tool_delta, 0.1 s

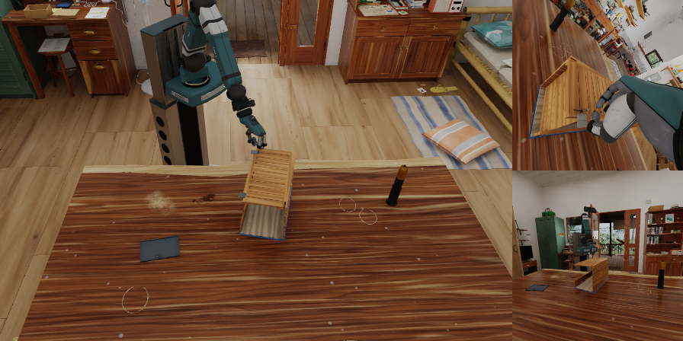R 7 1048 1237, -5 98 -19, 69 -10 -72, 3, tips 18 34 107, 18 61 108, 6 43 74. Base. Camera 1282, 1 69 73, 100 -1 0

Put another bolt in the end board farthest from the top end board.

R502500501500500500501t500500500i500500500m500500500 B500500500
